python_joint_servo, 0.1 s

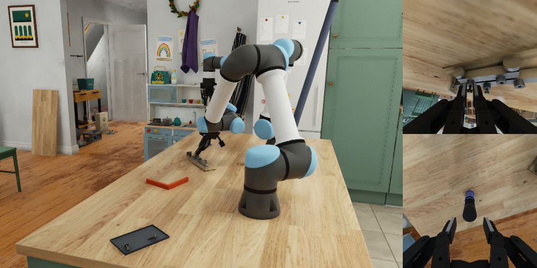R joints -21 -10 110 100 90 -1, 494 -443 275, 1 0 -100, 35 94 0, 50. L joints 51 30 110 158 119 67, 440 -75 62, 54 10 -83, -33 94 -10, 10. Camera -58 1540 522, 28 -94 -21, -96 -29 1
right.servo_j([-0.366, -0.174, 1.917, 1.745, 1.568, -0.012])
right.gripper.move(0.050)
left.servo_j([0.886, 0.521, 1.921, 2.749, 2.070, 1.174])
left.gripper.move(0.010)

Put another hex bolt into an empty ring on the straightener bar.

right.servo_j([-0.369, -0.175, 1.918, 1.745, 1.564, -0.014])
left.gripper.move(0.025)
